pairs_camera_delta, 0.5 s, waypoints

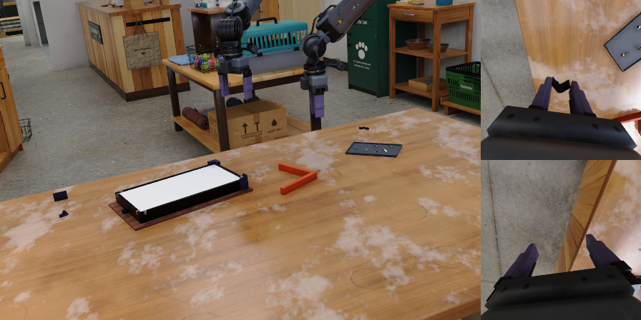R -13 -219 1840, 10 93 35, 73 17 -66, 94. L 244 -154 1765, 10 93 35, 16 34 -93, 36. Base. Camera 583, -10 -93 -35

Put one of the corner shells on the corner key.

R: position x=+0 y=+0 z=+0 | L: position x=-6 y=-54 z=-19 rotation rx=-0.1 ry=+0.0 rz=+0.0 grip=-3
